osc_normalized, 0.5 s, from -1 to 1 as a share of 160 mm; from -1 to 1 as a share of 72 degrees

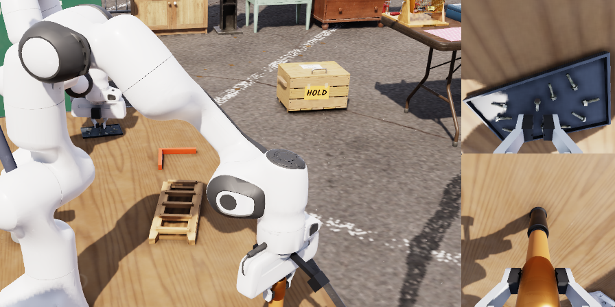R 481 -622 194, 0 0 -100, -86 -50 0, 34. L 252 667 28, 0 0 -100, 95 -31 0, 10. Camera 111 -1511 940, 26 86 -43, 96 -28 2

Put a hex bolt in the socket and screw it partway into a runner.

[0.000, 0.000, 0.000, 0.000, 0.000, 0.000, 1.00, 0.000, 0.003, -0.059, 0.000, 0.000, -0.008, 0.75]
